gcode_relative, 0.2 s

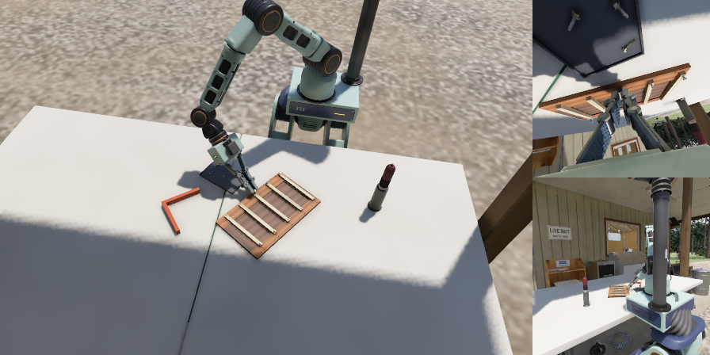R 464 -177 41, 36 62 -70, -85 53 4, 7. Base. Camera 1290 -49 1035, -66 -6 -75, -15 99 5

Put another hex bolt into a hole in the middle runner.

G91 G1 X-0.2 Y-0.1 Z-1.7 A0.0 B0.0 C0.0 S6.3
